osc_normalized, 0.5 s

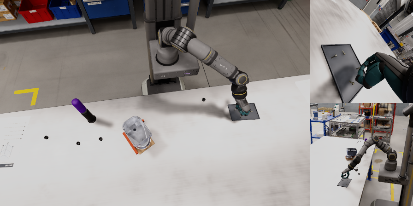R 487 326 23, 1 0 -100, 94 34 0, 0, tips 15 35 90, 16 46 91, 5 37 55. Base. Camera 811 -130 870, -46 2 -89, 11 99 -4

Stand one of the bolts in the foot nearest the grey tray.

[-0.135, -0.200, 0.194, -0.002, -0.002, -0.249, 0.99, 0.000, 0.000, 0.000, 0.000, 0.000, 0.000, 0.000, 0.000, 0.000, 0.000, 0.000, 0.000]
